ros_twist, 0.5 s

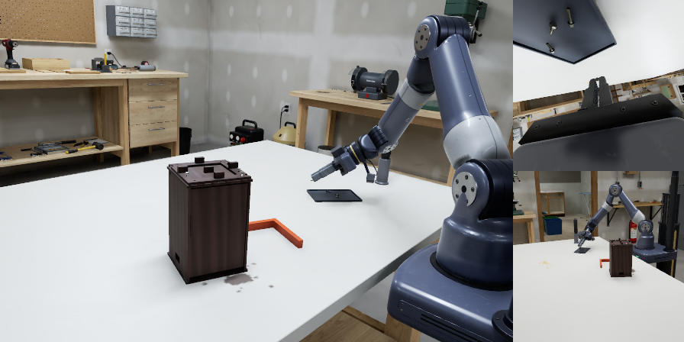R 562 -155 66, 66 47 -59, -58 81 -1, 6. Base. Camera -118 867 436, 64 -71 -29, -73 -68 6

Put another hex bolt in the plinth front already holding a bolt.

twist: {linear: {x: -0.036, y: 0.178, z: 0.106}, angular: {x: -0.31, y: 0.28, z: 0.57}}
gripper: {position: 0.000}
cmd_vel: {linear: {x: 0.000, y: 0.000}, angular: {z: 0.000}}
